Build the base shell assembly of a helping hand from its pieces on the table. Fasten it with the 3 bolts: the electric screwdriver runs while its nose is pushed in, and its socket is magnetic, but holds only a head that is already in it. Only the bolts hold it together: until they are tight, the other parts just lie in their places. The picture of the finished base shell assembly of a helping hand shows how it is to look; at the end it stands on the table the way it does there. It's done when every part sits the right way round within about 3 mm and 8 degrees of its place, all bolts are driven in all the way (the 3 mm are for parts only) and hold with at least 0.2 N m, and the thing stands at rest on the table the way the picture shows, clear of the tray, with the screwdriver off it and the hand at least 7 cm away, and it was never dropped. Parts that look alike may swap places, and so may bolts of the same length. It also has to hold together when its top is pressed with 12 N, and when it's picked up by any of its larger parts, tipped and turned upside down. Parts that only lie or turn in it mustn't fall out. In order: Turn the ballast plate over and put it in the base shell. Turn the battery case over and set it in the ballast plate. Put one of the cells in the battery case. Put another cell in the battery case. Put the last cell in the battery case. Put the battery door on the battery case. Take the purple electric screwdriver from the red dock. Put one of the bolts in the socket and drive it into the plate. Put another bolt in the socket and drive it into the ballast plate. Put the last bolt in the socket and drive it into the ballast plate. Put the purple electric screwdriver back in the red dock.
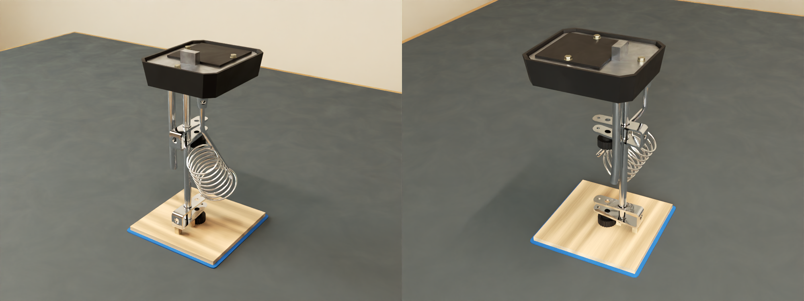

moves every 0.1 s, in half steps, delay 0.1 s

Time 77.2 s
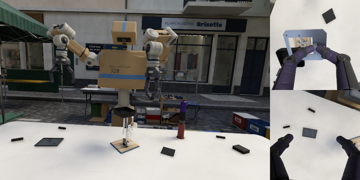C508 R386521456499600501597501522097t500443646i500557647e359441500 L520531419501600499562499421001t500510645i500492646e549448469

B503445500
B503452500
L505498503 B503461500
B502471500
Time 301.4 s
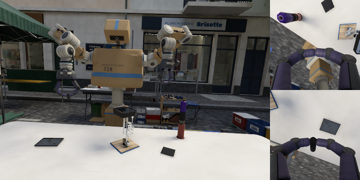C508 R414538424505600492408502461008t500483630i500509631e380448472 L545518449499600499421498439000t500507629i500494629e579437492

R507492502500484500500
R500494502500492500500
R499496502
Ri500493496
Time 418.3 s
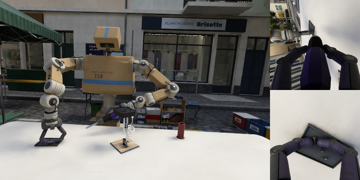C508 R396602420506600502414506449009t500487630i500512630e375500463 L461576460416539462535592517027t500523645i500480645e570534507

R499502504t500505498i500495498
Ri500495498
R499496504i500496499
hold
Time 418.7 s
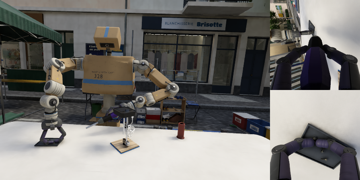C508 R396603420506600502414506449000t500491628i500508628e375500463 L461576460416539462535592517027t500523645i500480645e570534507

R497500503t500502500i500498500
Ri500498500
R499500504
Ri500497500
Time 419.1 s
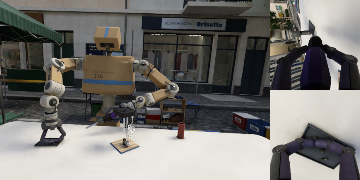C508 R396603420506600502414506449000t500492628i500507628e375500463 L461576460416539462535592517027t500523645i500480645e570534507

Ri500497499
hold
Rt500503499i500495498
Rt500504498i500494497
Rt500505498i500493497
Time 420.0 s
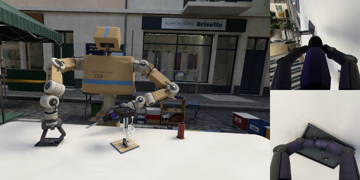C508 R396603420506600502414506449000t500493629i500507629e375500463 L461576460416539462535592517027t500523645i500480645e570534507

R499494502t500505497i500491495
R499492504
R497488505t500505497
R497484503
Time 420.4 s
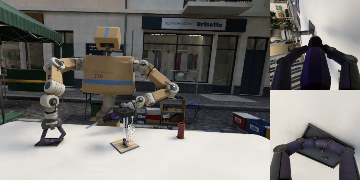C508 R396602420506600502414506449000t500493628i500507629e375499463 L461576460416539462535592517027t500523645i500480645e570534507

R499480502
R499480504
R499484504
hold
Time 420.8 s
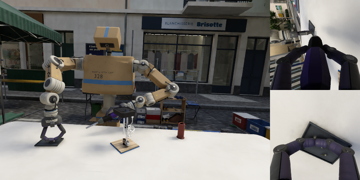C508 R396599420506600502414506449000t500493628i500507629e374496463 L461576460416539462535592517027t500523645i500480645e570534507

Ri500491494
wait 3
Rt500505498
hold
hold
Ri500490494
hold
hold
Ri500490493
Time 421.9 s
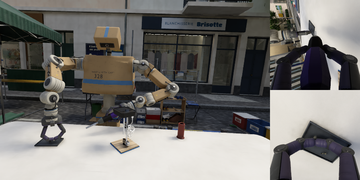C508 R396598420506600502414506449000t500493629i500507630e374496463 L461576460416539462535592517027t500523645i500480645e570534507

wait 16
Rt500504498
hold
hold
hold
hold
Ri500490492
hold
hold
hold
hold
hold
hold
hold
hold
hold
hold
hold
hold
Ri500489492
hold
hold
hold
hold
hold
hold
hold
hold
R497494503 L492496502
R497486503500504500500 L480494503
R499482504500512500500 L469494502
R500480506502522500500 L465494501
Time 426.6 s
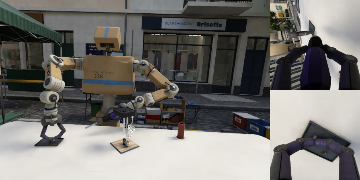C508 R396597420506600502414506450000t500493629i500506630e373495463 L460576460416539462535592517027t500523645i500480645e569535507

R500484506502532501500 L468494502
R502490508502540501500 L472494503
R502494510500546502500e494516501 L480494503
R503496512500548502500
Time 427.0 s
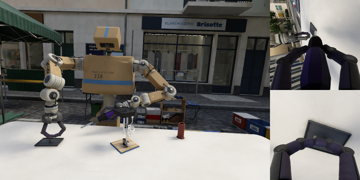C508 R396594421505600502405506470000t500493629i500506630e372494463 L453576460416539462535592517027t500523645i500480645e564539504

R501496510502548501500i500489491
R502496510502548501500
R504496509502548501500
R504496509500548502500t500503499 L499496502
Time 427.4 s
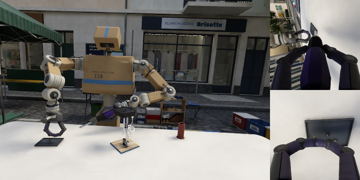C508 R397594422505600501400505507000t500493629i500506630e370496463 L452576460416539462535592517027t500523645i500480645e563540504

R502496510500548502500
R501498510502546500500
R502496510502548500500
R502496510500546502500
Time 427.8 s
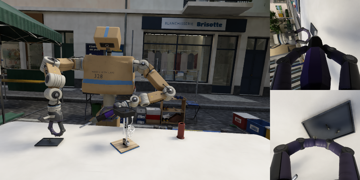C508 R398594424504600501409504542000t500493629i500506630e368498463 L452576460416539462535592517027t500523645i500480645e563540504

R502496510500548502500
R502496510502548501500
R502496510502548501500
R504496509500546500500
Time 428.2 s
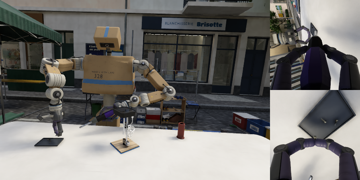C508 R399594425503600500430502572000t500493629i500506630e367500463 L452576460416539462535592517027t500523645i500480645e563540504

R502496510500548500500
R501496510500548502500
R502496510502548501500e504500499
R502496510502548500500
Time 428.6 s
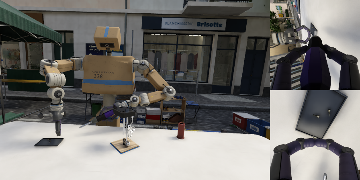C508 R399593426502600500460501592000t500493629i500506630e366502464 L452576460416539462535592517027t500523645i500480645e563540504

R502496508500546502500e504494499
R502496510500548502500
R502496510500548502500e504498501
R502496508500548500500
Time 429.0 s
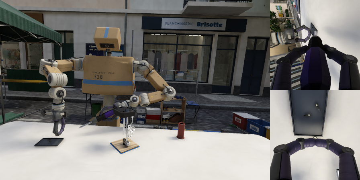C508 R400593428501600500496500600000t500493629i500506630e366501464 L452576460416539462535592517027t500523645i500480645e564540504

R502496508502546500500e504500501
R502498510502548500500e506494499
R502496510500546502500
R502496510500548502500
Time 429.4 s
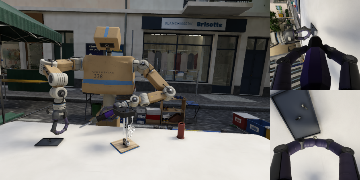C508 R401593429501600500532499595000t500493629i500506630e365500464 L452576460416539462535592517027t500523645i500480645e563540504

R502496510500548500500i500489490e502500500
R502496510500548500500
R502496510500548500500e504498499
R502498510502548500500
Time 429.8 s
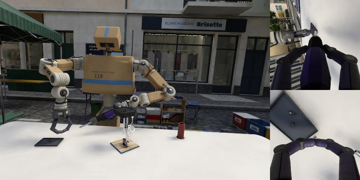C508 R401592430500600500564500577000t500493629i500506630e365500464 L452576460416539462535592517027t500523645i500480645e563540504

R502496508500546500500e504496499
R502496510500546502500
R502494510500548502500e505492497
R502496510500550500500
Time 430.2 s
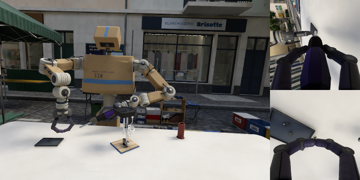C508 R402592432500600501587500550000t500493629i500506629e365499464 L452576460416539462535592517027t500523645i500480645e563539504

R502494508500548500500
R502494508502548500500e506496500
R502498510502546500500
R502496510500546500500e504498499
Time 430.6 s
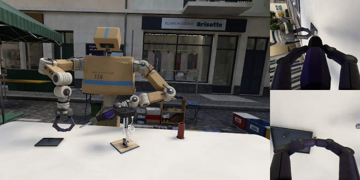C508 R403592433500600501599500514000t500493629i500506629e365499464 L452576460416539462535592517027t500523645i500480645e564540504

R502498510500548502500e504494499
R502496508500548500500 Le499498494
R502496508500548500500
R502494508500548500500e504498501 Li500535482
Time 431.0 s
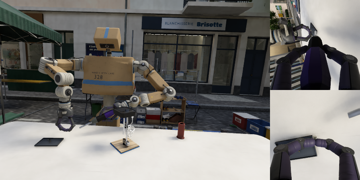C508 R404592435500600502598501478000t500493629i500506629e365498463 L452576460416539462535592517027t500523645i500480645e564540504

R502498510500548500500
R502496510500548500500
R502498510500546500500t500503500e504500499
R502496510502544500500e503490497
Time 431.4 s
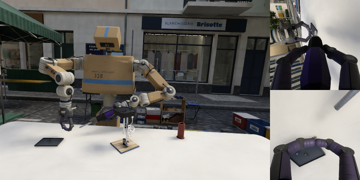C508 R404592437500600502584501445000t500493629i500506629e365499464 L452576460416539462535592517027t500523645i500480646e563539504

R505496511505538495500
R509496512509528487500
R512496515512518481500i500488490
R515498517516510473500
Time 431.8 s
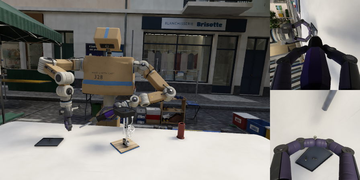C508 R406591439505600505565500424000t500493629i500506630e363498464 L452576460416539462535592517027t500523645i500480646e564540503

R517498516517504471500
R516498514515500471500
R512498514512500476500
R509498510508500483500t500507495i500492496
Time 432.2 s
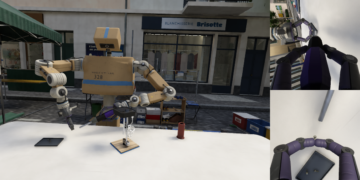C508 R411591442525595516561497421000t500493630i500505628e357502465 L452576460416539462535592517027t500523645i500480646e564540503

R504498507504500491500
R499496502500500500500
hold
R499498502499500502500t500505497
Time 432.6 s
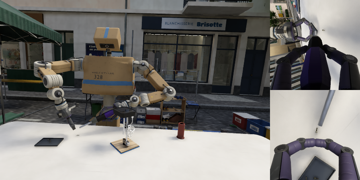C508 R412591443532593519561496421000t500495629i500505629e355504466 L452576460416539462535592517027t500523645i500480646e564540503

hold
hold
hold
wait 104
R500498502498494499500t500504498i500494497 L509496502
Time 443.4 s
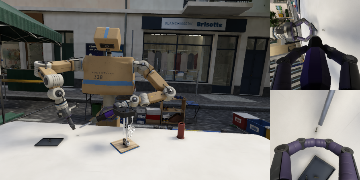C508 R412591443531593519561496421000t500495629i500505629e355504466 L452576460416539462535592517027t500523645i500480646e564540503

R500498502496486499500t500498500i500500499 L519496501
R501498504491474498500t500493501i500506501 L538496503
R503498505485464498500t500493501i500508501 L554496503498498500500
R505500505483456498500t500495501i500507502 L569496503
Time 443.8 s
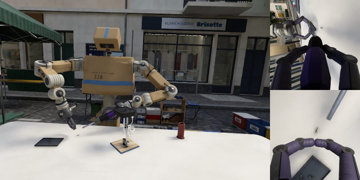C508 R412591443529594519571491430000t500491629i500507629e356503466 L458576460416539462535592517027t500523645i500480646e567538505

R505500505481446499500 L581496502
R507500502481442497500 L581496502500498500500
R505500505481442497500 L568496501
R503500505481442499500 L552496501
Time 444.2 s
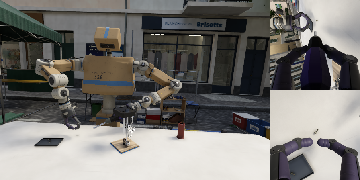C508 R413592443524596516592482466008t500487630i500513631e359501465 L475576460417538460535592517027t500523645i500480646e577528512

R503500505481442499500e521480495 L533496502
R503502505483442498500 L517496502
R503502503485442500500 L505496503498498499500
R505502505485442500500 L499498502
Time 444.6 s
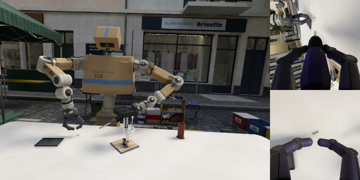C508 R414593444519597513597480512008t500487630i500513631e362497464 L482576460417538460535592517027t500523645i500480646e580521515

R505500505485442500500 L498496500500500500500
R505500505486442502500
R503500505486440502500
R503502505488440501500
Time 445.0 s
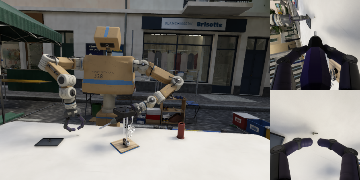C508 R416594444513599509582484555008t500487630i500513631e366494463 L482576460417538460535592517027t500523645i500480646e580521516

R505502505488440503500
R505500505488440503500e532482498
R505500505488440503500
R503500503491442504500e525496500
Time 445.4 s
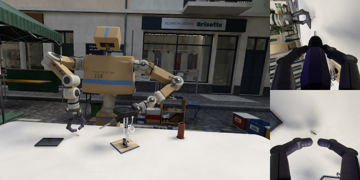C508 R417595444508600505544492590009t500487630i500513631e373490463 L482576460417538460535592517027t500523645i500480646e580521516

R503502505493440504500
R505500505493440504500 L499494502
R505500505493438504500
R503502505493444506500e519506501
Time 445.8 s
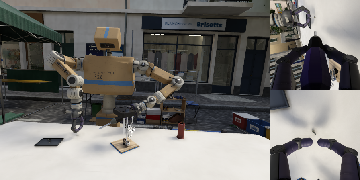C508 R419595445503600502505497600009t500487630i500513631e377489463 L481576460417539459535592517027t500523645i500480646e581522516

R503500503495452503500 Le501500496
R503500503497462503500
R503498503497474503500
R499502504499484502500
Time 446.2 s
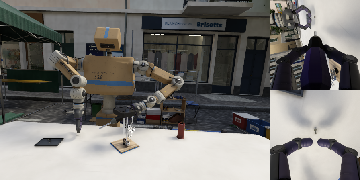C508 R420596445500600500472500596009t500487630i500513631e381489463 L482576460417539460535592517027t500523645i500480646e581521515

hold
hold
hold
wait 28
R497504503e496514499
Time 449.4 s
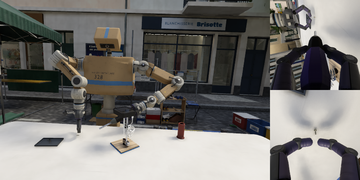C508 R420596445499600499468501595009t500487630i500513631e382489463 L482576460417538460535592517027t500523645i500480646e581522515

R492510502 Le500500498
R490514502e489522499
R490516501 Le496496499
R492516502e494522500
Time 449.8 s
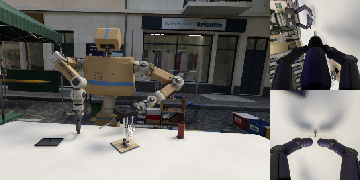C508 R419598445499600499468501595009t500487630i500513631e381491463 L482575460417538459535592516027t500523645i500480646e581522515

R496508501 Le496496499
hold
hold
R499500502500500498500
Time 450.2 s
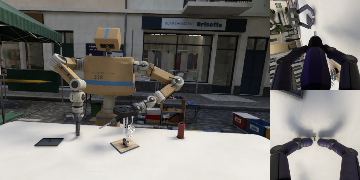C508 R418601445499600499468501595009t500487630i500513631e380494463 L482575460417538459535592516027t500523646i500480646e581522515

hold
hold
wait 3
R497500503
R496502501
